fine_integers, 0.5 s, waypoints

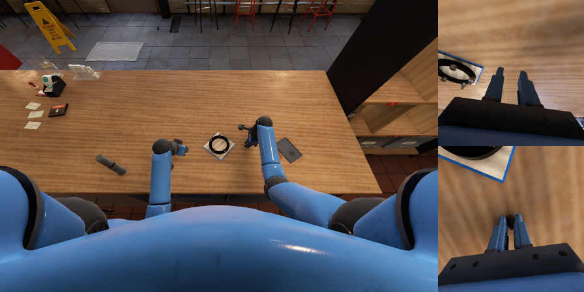R 546 -169 15, 3 20 -98, 99 -13 0, 15. L 485 195 75, 43 -16 -89, 34 94 0, 28. Base. Head 0 62. Camera 94 0 846, 47 0 -88, 0 -100 0
54633,-16949,1459,-22614,-19761,-2318,1544,48453,19517,7512,4667,26338,-1171,2836,0,0,0,7,10831

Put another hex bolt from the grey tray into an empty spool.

54549,-17364,1686,-19376,-16774,-7468,1562,48461,19494,7518,4669,26340,-1167,2836,-2,-9,0,18,10848
